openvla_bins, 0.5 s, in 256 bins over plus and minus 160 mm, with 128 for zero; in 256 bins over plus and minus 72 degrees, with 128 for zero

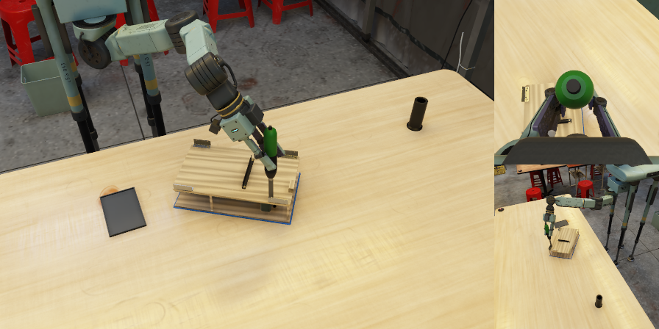R 54 -17 1102, 57 70 44, -30 67 -68, 30. Base. Camera 1713, -3 -73 -68

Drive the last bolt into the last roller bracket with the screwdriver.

127 104 115 126 125 128 3 128 128 128
